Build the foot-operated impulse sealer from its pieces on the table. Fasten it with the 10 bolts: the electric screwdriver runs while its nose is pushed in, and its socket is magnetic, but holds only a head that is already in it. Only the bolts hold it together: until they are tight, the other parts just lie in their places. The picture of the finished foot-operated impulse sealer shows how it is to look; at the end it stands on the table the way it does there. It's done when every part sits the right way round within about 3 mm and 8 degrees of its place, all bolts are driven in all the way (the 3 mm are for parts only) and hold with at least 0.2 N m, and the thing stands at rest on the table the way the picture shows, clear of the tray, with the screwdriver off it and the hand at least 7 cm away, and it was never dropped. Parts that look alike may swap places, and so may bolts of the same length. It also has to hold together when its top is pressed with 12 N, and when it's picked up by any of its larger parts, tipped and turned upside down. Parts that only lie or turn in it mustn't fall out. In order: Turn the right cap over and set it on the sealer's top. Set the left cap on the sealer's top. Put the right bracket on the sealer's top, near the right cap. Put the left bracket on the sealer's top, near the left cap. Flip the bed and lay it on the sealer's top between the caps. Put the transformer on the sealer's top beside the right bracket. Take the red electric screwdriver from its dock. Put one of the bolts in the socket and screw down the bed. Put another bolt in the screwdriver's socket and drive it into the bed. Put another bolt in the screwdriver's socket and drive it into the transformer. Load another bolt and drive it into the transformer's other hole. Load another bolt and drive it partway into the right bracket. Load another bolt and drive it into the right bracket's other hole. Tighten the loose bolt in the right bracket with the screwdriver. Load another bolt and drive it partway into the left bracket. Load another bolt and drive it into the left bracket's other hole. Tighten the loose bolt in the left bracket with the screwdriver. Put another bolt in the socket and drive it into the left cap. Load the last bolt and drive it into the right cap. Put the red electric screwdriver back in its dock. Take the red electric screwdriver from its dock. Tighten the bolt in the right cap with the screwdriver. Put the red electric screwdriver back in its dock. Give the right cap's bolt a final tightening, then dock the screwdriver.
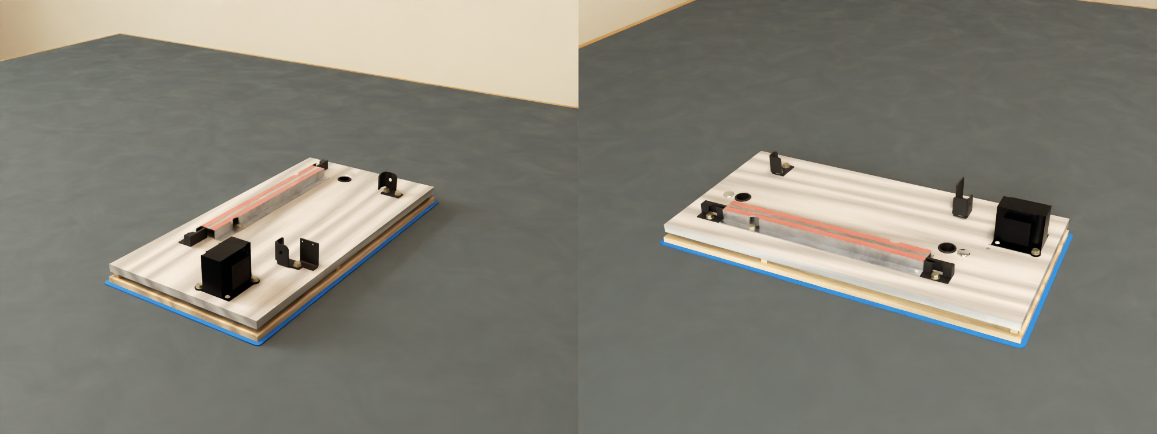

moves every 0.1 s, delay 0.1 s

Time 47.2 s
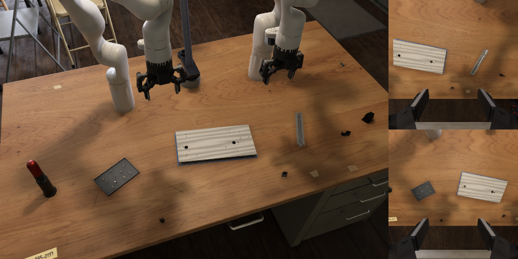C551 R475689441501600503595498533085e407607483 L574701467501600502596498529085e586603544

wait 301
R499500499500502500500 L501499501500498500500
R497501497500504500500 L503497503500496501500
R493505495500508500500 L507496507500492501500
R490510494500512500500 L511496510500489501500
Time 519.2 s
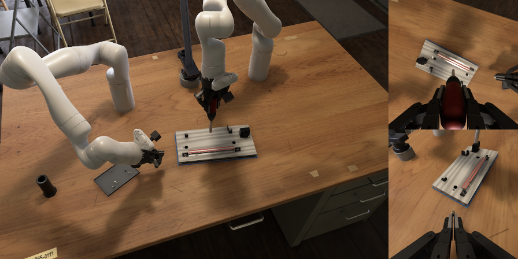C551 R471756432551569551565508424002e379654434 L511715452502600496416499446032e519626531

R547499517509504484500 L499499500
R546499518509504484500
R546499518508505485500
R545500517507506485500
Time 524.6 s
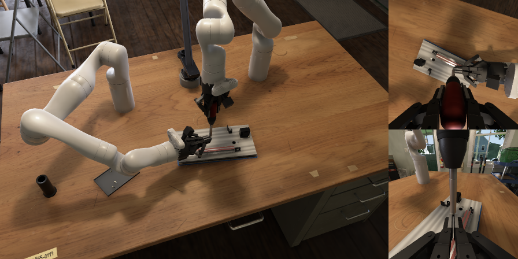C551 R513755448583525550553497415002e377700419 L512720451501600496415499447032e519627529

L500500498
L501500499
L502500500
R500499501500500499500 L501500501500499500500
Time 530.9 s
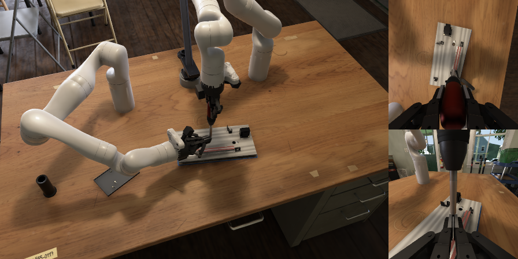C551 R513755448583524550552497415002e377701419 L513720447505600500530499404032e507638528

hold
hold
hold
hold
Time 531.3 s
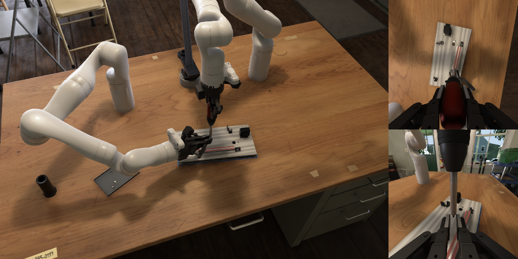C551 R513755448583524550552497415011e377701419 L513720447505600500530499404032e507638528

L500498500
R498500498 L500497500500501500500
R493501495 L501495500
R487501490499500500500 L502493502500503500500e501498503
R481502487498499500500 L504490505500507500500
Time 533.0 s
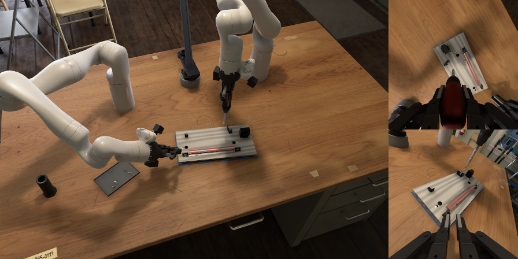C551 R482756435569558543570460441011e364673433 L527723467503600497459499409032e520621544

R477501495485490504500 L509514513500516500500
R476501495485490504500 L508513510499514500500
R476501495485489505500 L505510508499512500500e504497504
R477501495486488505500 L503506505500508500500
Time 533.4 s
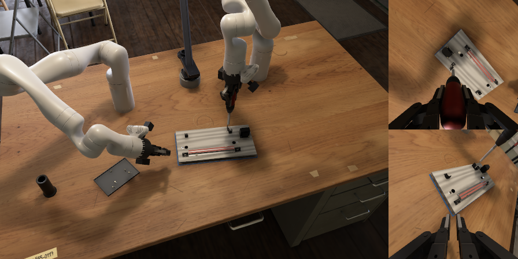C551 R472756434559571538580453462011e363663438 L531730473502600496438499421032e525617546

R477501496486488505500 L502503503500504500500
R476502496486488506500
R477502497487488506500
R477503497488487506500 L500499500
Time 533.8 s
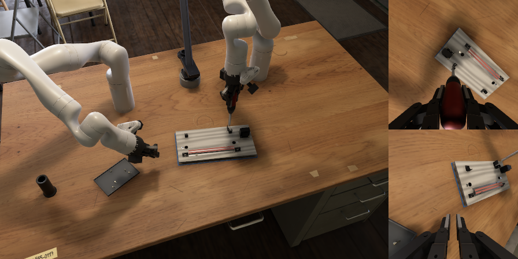C551 R462757432547583531588454487011e363654444 L532732474502600496432498427032e525617547

R476503496488487506500
R476503497488486507500
R476504497489486507500
R477504498490486508500
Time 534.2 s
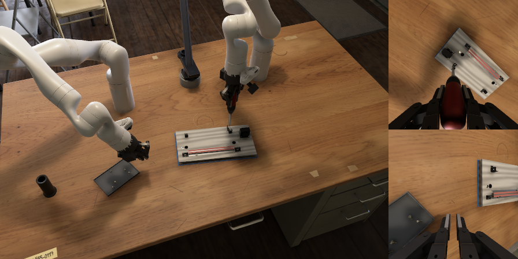C551 R452758431534591523592463513011e364647449 L532732474502600496432498427032e525617547

R477506498490486508500
R478507498490486508500
R478509497491486509500
R480510498491486509500
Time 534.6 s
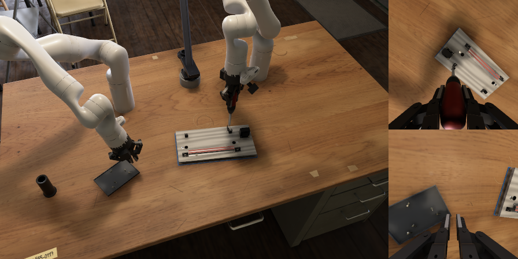C551 R442761430519597515590476536011e367641452 L532732474502600496432498426032e525617547

R482512499492486509500
R486512499493488508500
R490510499495491506500
R494507500497494504500
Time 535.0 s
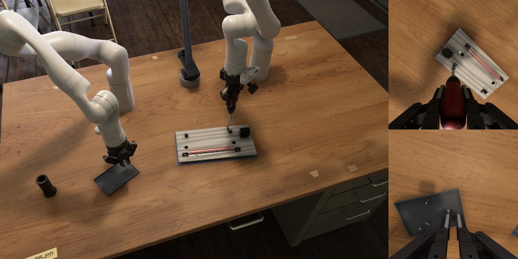C551 R434766430505600506583492556011e372638451 L532732474502600496432498426032e525617547

R497505500498496503500
hold
hold
hold
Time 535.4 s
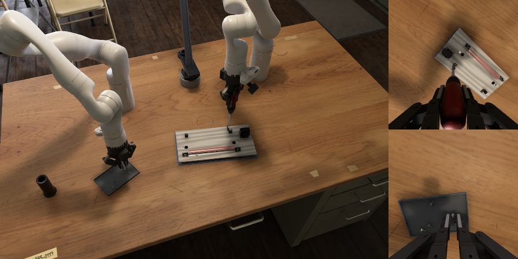C551 R432769430500600503579498561011e375637450 L532732474502600496432498426032e525617547

hold
hold
hold
hold
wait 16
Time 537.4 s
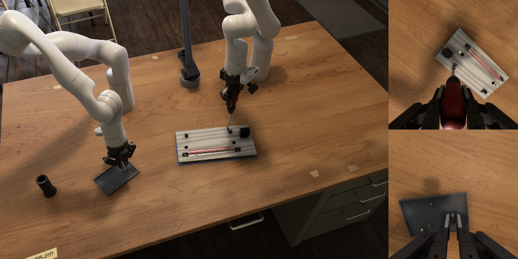C551 R432768430500600503579498561011e375637450 L532732474502600496432498426032e525617547

hold
hold
hold
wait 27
R500501500 L500502500
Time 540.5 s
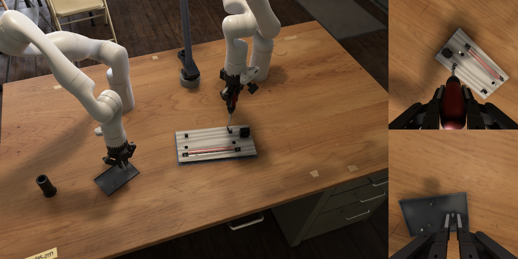C551 R432768430500600503579498561011e375637450 L532732474502600496432498426032e525617547

R500502500500502500500 L501505499
R500505500500503500500 L503509499
R500508500500503500500 L503511498
R499509500500503500500 L503511498500500499500
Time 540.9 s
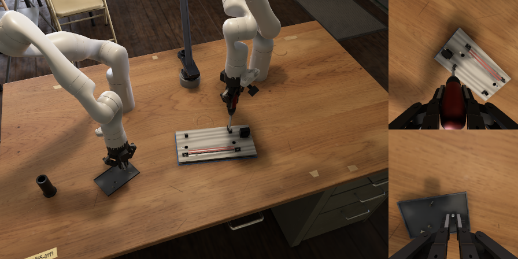C551 R432770430500600503581498559011e375637449 L533735474502600496432499426032e525617545

R500508500 L501507499
R500507500 L500504500
R500505500500501500500 L500502499
R500503500 L501501499
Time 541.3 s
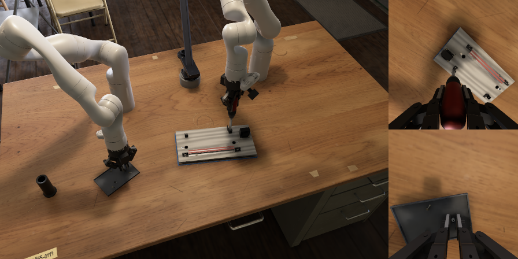C551 R432773430500600503582498557011e376639447 L533738473503600496432499427032e523619543

L502500500
R500501500 L501500502
R500500500500500500489 L499500502
L498500501
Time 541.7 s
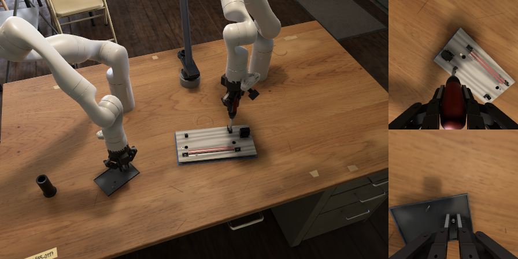C551 R432774430500600503583498556011e377639446 L534738473503600496432499427032e523619543

R500500500 L498501499
L499501498
L501499498
L502498499
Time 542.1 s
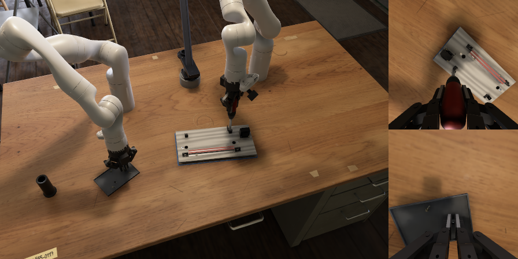C551 R432774430500600503583498556006e377639446 L533739473503600496432499427032e522619543

L502499501
L501499502
L499500502
hold
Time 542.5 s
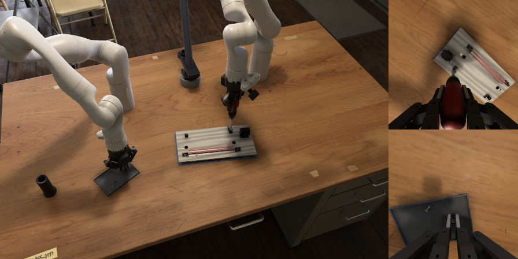C551 R432774430500600503583498556006e377639446 L534739474503600496432499427032e523619543

L499500499
hold
L500500500
hold
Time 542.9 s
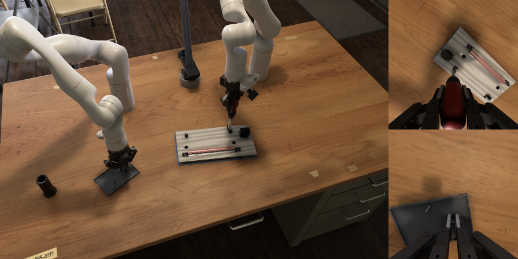C551 R432774430500600503583498556006e377639446 L533739473503600496432499427032e523619543

L499500501
hold
hold
hold
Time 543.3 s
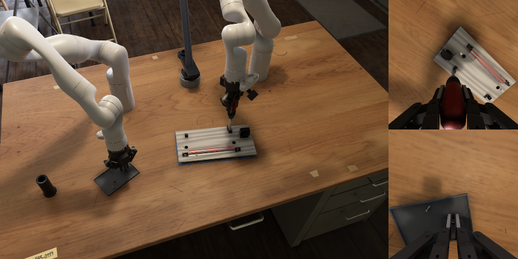C551 R432774430500600503583498556006e377639446 L533739474503600496432499427032e523619543

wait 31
R500498500 L500500499
R500497501 L501500499
R499496502 L502500500
R497497504 L501500502
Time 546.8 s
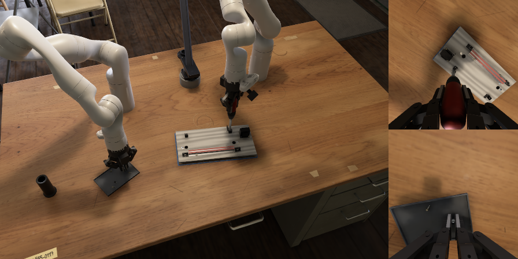C551 R432773430500600503583498556006e377639447 L533739473503600496432499427032e523619543

R496498504 L499500502
R496500504 L498500501
R497502503 L498500498
R498503502
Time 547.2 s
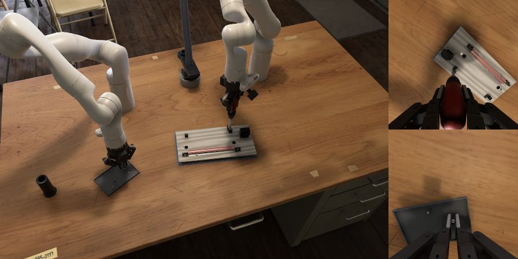C551 R431773431500600503583498556006e376638449 L533739474503600496432499426032e523619543

R500504501 L501500498
L502500499
L502500501
R500500500500500500514
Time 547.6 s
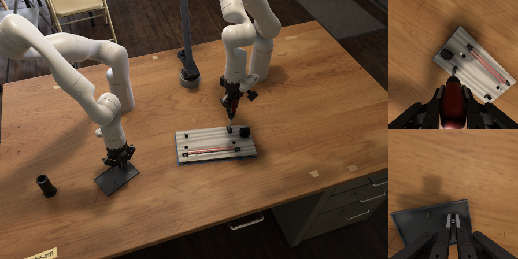C551 R430774432500600503583498556006e376638448 L533739473502600497432499427032e523619542

R500500500500500500505 L499500501
hold
L499500499
R500499500
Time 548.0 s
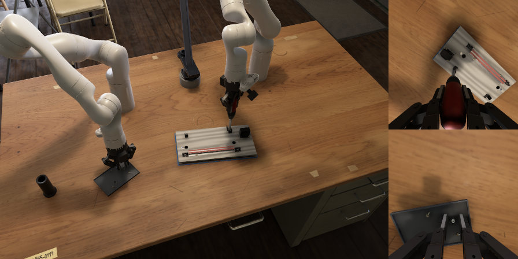C551 R430774432500600503583498556015e376638448 L533739474503600496432499427032e523619543

R500497500 L501501499
R500495498 L501502500
R502494496 L501504500
R503494494 L500505501
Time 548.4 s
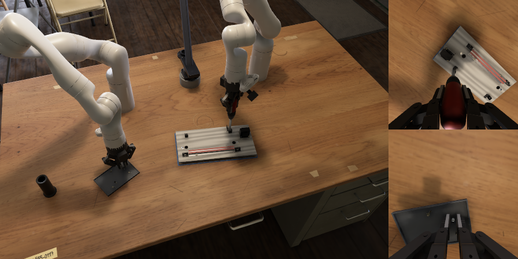C551 R430773432500600503583498556011e375638449 L533739474502600497432499427032e523619542

R504494493500500500503 L500505501
R504496494500500500503 L500505500
R504498495500500500503 L500505500
R503499496500500500494
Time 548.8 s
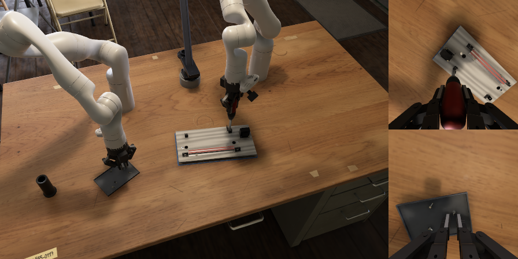C551 R432770429500600503583498556015e376637449 L533740474502600496432499427032e523619542

hold
L501503500
L501503501
hold
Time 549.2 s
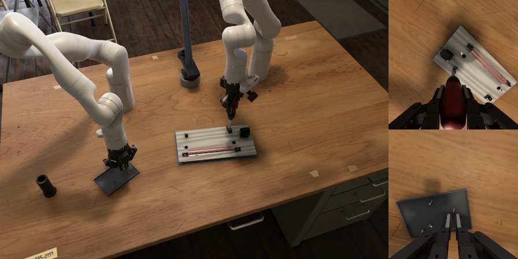C551 R433770428500600503583498556008e376637448 L533740474502600497432499427032e523620542

L500504500
hold
hold
hold
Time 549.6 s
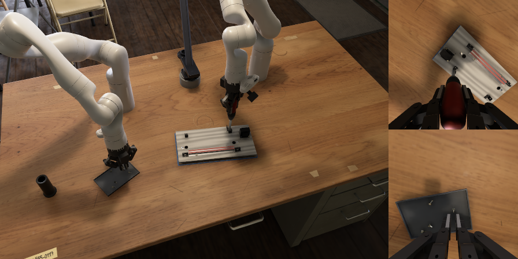C551 R433770428500600503583498556008e376637448 L533740474502600497432499427032e523620542

L500502500
L500501500
L500499500
L500499500
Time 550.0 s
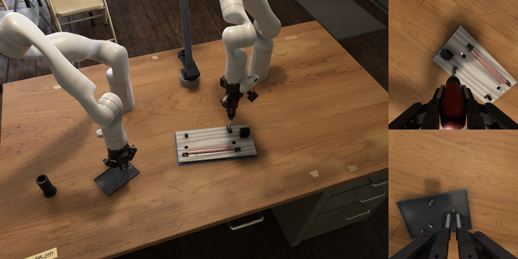C551 R433770428500600503583498556008e376637448 L533740474502600497432499426032e523620542

hold
L501500500
hold
hold
